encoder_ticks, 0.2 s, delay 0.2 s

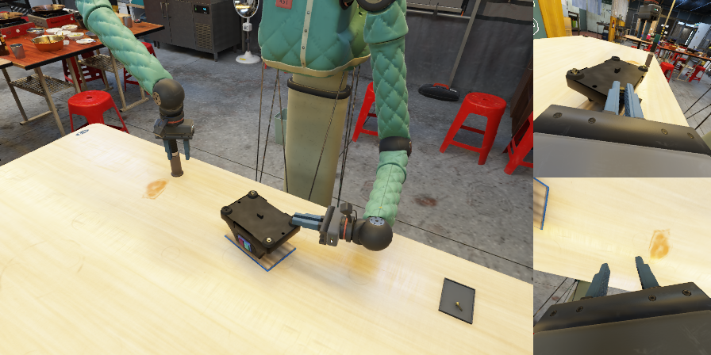R joints 90 44 -120 119 -106 64 49, 614 -164 182, 0 0 -100, 50 -87 0, 46. L joints -2 17 9 97 -78 87 -85, 623 270 125, 17 -98 -9, -98 -17 -3, 11. Torso joints 851. Camera 1282 542 797, -70 -40 -60, -50 86 2
3074,2545,680,3400,841,2773,2605,46,2021,2247,2145,3149,1164,3037,1079,11,851

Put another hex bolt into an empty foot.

3074,2545,680,3400,841,2773,2605,46,2021,2247,2146,3148,1165,3037,1079,26,851
